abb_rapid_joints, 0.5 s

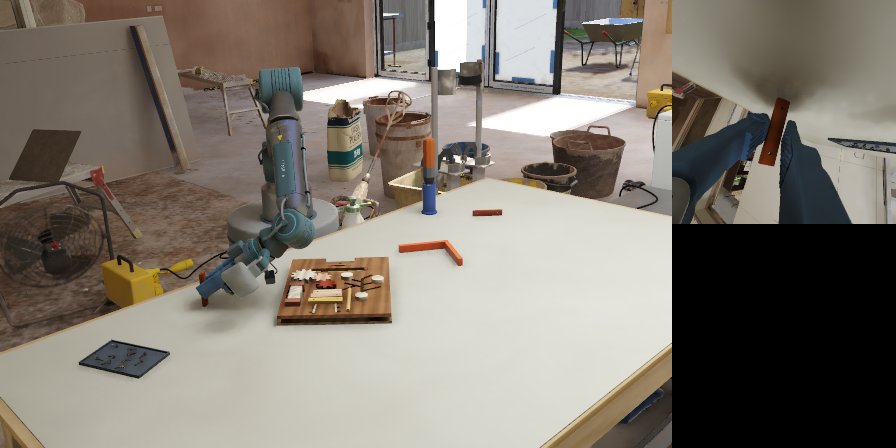R joints 36 46 94 -64 69 136, 371 -506 44, -56 -62 -54, 74 -67 0, 20. Torso joints 16. Base. Camera 1690 -1251 713, -71 62 -34, 67 74 -5
MoveAbsJ [36.1,45.6,93.5,-63.5,69.4,135.8], vmax, fine, tool0;
g_MoveTo 19.8;
Set_torso [15.8];
Set_base [0.0,0.0,0.0];

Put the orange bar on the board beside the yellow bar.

MoveAbsJ [36.0,45.2,94.3,-63.7,69.1,136.6], vmax, fine, tool0;
g_MoveTo 12.8;
Set_base [0.0,0.2,0.0];
